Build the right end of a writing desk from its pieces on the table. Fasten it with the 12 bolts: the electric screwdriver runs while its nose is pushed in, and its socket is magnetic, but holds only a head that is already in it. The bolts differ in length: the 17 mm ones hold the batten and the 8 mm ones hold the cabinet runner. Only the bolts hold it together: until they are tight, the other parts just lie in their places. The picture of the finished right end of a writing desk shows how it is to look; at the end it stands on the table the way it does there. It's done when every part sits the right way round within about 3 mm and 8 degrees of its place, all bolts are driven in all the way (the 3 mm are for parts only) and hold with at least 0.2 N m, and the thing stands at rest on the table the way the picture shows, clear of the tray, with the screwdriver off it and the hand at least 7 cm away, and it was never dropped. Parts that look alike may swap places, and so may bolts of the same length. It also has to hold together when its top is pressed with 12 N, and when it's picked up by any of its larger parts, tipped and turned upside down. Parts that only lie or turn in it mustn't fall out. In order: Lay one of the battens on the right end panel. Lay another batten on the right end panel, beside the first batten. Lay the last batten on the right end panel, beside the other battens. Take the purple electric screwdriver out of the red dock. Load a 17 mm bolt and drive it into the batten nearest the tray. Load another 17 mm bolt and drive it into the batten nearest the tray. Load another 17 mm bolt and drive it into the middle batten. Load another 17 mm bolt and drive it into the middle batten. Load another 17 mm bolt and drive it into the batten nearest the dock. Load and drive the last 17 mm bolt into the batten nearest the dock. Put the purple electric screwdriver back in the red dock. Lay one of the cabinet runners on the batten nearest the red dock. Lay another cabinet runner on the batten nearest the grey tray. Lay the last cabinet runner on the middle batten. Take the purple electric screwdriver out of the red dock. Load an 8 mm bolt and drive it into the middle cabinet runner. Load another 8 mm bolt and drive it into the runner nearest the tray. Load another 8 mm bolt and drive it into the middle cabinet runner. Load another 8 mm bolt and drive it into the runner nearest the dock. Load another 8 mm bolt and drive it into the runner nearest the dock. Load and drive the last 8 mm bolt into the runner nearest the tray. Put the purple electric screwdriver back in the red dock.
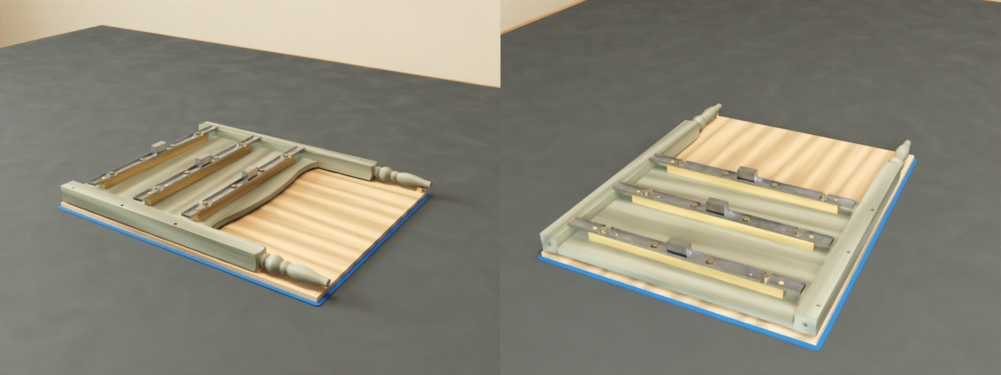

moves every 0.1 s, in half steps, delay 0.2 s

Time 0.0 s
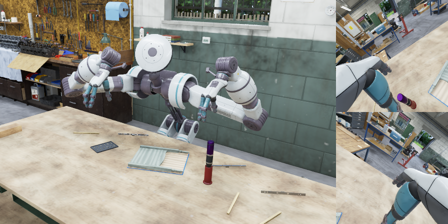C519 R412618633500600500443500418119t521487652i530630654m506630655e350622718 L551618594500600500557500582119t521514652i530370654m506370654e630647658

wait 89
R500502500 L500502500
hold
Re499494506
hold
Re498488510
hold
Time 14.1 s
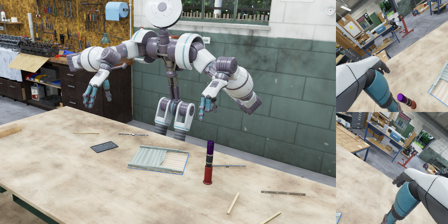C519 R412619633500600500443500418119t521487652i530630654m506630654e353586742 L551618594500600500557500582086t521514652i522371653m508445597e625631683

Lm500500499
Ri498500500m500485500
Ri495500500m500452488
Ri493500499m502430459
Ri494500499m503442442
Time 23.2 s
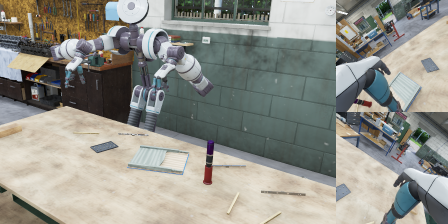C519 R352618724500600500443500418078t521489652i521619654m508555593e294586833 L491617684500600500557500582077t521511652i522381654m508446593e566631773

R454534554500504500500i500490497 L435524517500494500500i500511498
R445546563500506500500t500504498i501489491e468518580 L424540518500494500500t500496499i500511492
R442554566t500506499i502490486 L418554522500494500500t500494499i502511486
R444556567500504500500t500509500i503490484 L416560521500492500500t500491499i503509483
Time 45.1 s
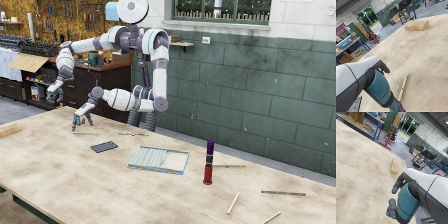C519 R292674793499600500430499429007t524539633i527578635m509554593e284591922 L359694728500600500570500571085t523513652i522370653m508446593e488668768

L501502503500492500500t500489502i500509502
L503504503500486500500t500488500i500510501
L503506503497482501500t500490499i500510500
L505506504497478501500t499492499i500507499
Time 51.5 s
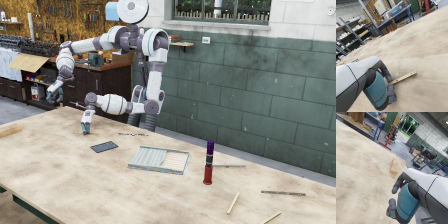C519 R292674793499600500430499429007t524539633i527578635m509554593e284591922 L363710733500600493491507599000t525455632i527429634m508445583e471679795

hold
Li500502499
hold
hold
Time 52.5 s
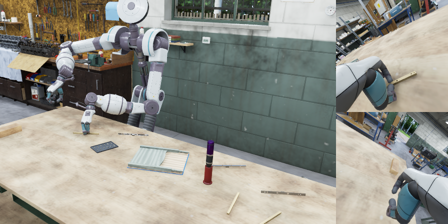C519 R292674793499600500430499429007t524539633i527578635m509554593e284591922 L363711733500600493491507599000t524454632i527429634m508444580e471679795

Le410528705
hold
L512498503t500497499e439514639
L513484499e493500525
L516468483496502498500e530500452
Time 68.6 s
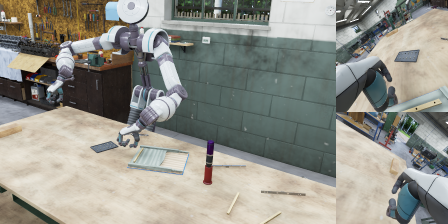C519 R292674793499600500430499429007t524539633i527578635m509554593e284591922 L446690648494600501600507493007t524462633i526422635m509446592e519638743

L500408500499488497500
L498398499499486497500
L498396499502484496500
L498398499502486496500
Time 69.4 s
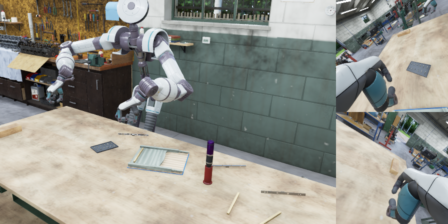C519 R292674793499600500430500429007t524539633i527578635m509554593e284591922 L445652648498600500599502512007t524462633i526422635m509446592e527630740

L498458499501494498500
L500480500
L500492500
hold
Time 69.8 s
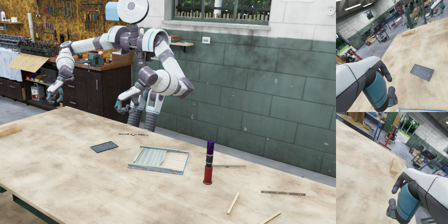C519 R292674793499600500430500429007t524539633i527578635m509554593e284591922 L446640648500600500598500518007t524462633i526422635m509446592e528624737

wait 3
B500501500
B500502500
B500504500
B501506500
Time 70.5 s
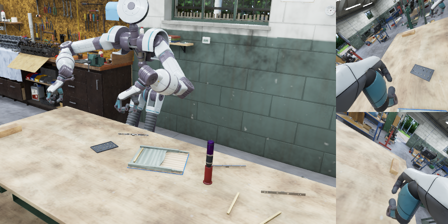C519 R292674793499600500430499429007t524539633i527578635m509554593e284591921 L446640648500600500598500518007t524462633i526422635m509446592e528624736

B501507500
B501509500
B501510500
B501512500
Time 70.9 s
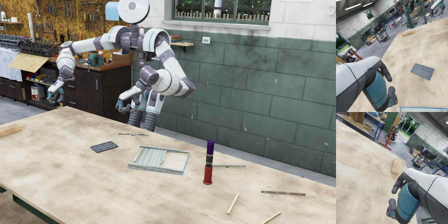C519 R294674791499600500430499429007t524539633i527578635m509554593e286591919 L448640646500600500598500518007t524462633i526422635m509446592e531624735

B501514500
B501515500
B501517500
B501518500
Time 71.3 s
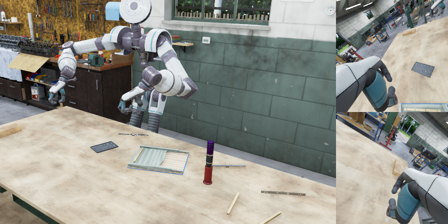C519 R298674788499600500430499429007t524539633i527578635m509554593e289591917 L452640643500600500598500518007t524462633i526422635m509446592e534624732

B502520500
B502521500
B502522500
B502524500
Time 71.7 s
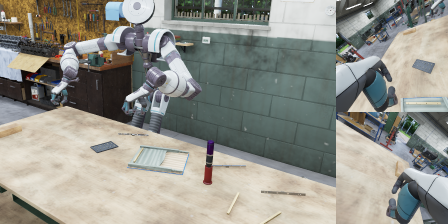C519 R304674783499600500430499429007t524539633i527578635m509554593e295591912 L458640638500600500598500518007t524462633i526422635m509446592e540624727

B502525500
B502527499
B502528499
B503529500
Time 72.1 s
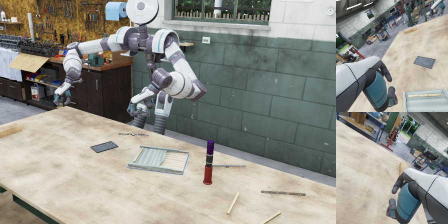C519 R313674775499600500430499429007t524539633i527578635m509554593e305591904 L467640631500600500598500518007t524462633i526422635m509446592e550624719

B503530500
B503531500
B502532500
B502534500
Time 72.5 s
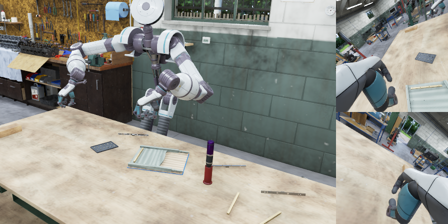C519 R323674767499600500430500429007t524539633i527578635m509554593e315591896 L476640622500600500598500518007t524462633i526422635m509446592e559624711

B503535500
B503536500
B503536500
B503537500
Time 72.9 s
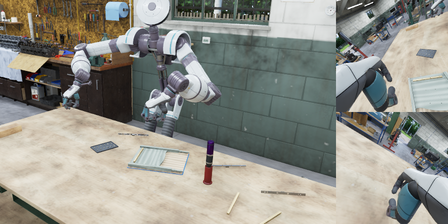C519 R335674758499600500430499429007t524539633i527578635m509554593e327591887 L488640613500600500598500518007t524462633i526422635m509446592e571624701

B504538500
B503538500
B503539500
B503540500
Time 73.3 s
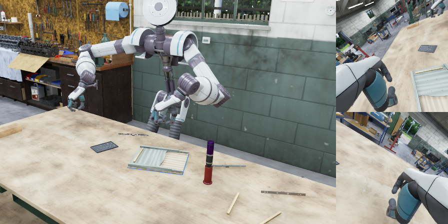C519 R347674748499600500430499429007t524539633i527578635m509554593e339591876 L500640603500600500598500518007t524462633i526422635m509446592e583624691

B504540499
B504541499
B503541500
B503542500
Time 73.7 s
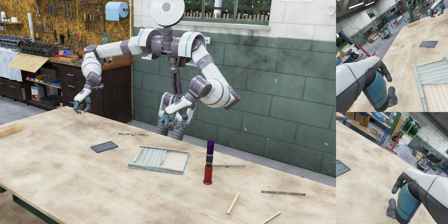C519 R360674737499600500430499429007t524539633i527578635m509554593e352591866 L513640592500600500598500518007t524462633i526422635m509446592e596624680

B504542500
B504542500
B503542500
B503542500
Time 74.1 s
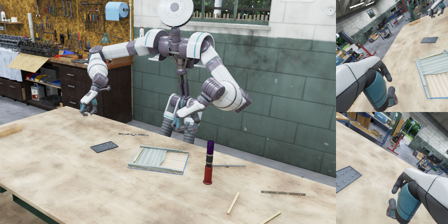C519 R374674726499600500430499429007t524539633i527578635m509554593e366591854 L527640580500600500598500518007t524462633i526422635m509446592e610624669

B504542500
B504542500
B503542499
B503542499
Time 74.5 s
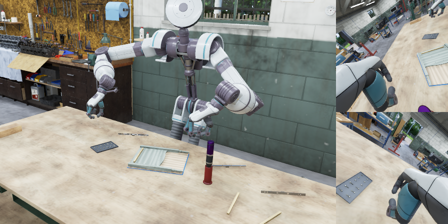C519 R388674714499600500430499429007t524539633i527578635m509554593e380591843 L541640569500600500598500518007t524462633i526422635m509446592e624624657

B504542500
B504542500
B503541500
B503540500
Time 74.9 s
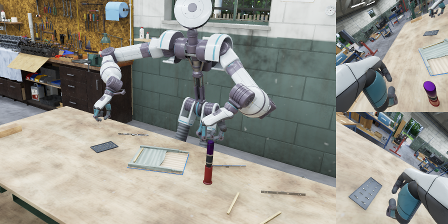C519 R400674704499600500430499429007t524539633i527578635m509554593e390591834 L553640559500600500598500517007t524462633i526422635m509446592e634624649

B503540500
B504540500
B504539500
B503538500
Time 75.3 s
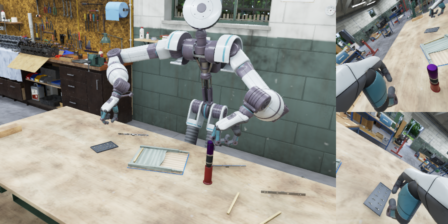C519 R413674694499600500430499429007t524539633i527578635m509554593e404591823 L566640548500600500598500517007t524462633i526422635m509446592e647624638

B503537500
B503537500
B503536500
B503535499
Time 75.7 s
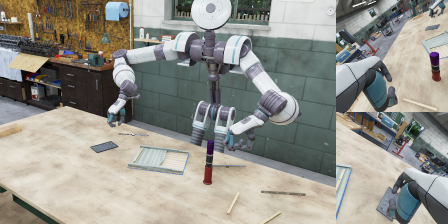C519 R427674682499600500430499429007t524539633i527578635m509554593e419591810 L580640536500600500598500517007t524462633i526422635m509446592e663624624

B503534499
B503533500
B502532500
B502531500
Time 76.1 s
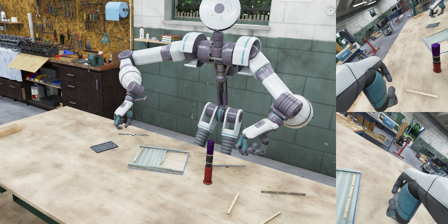C519 R438674673499600500429499429007t524539633i527578635m509554593e431591801 L591640527500600500598500517007t524462633i526422635m509446592e674624615

B502530500
B503528500
B503527500
B502526500
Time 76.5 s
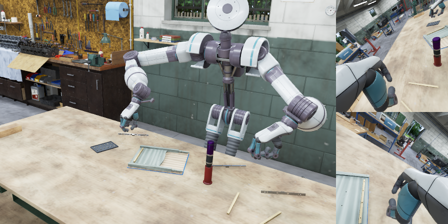C519 R447674666499600500429499429007t524539633i527578635m509554593e438591795 L600640520500600500598500517007t524462633i526422635m509446592e682624609

B502525500
B502523500
B502522500
B502521500
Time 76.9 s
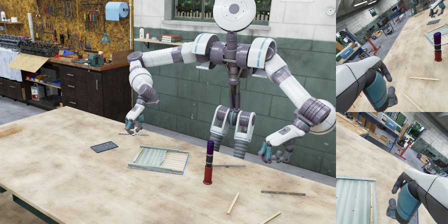C519 R455674658499600500429499429007t524539633i527578635m509554593e447591788 L608640513500600500598500517007t524462633i526422635m509446592e690624602

B502519500
B501517500
B501516500
B501515500
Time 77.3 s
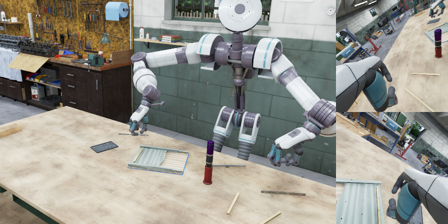C519 R463674652499600500429500429007t524539633i527578635m509554593e455591781 L615640506500600500598500517007t524462633i526422635m509446592e698624595

B501513500
B501511500
B501510500
B501508500
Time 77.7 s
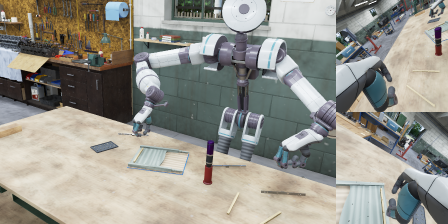C519 R467674649499600500429499429007t524539633i527578635m509554593e459591778 L620640503500600500598500517007t524462633i526422635m509446592e702624592

B500506500
B500505500
hold
B500502500
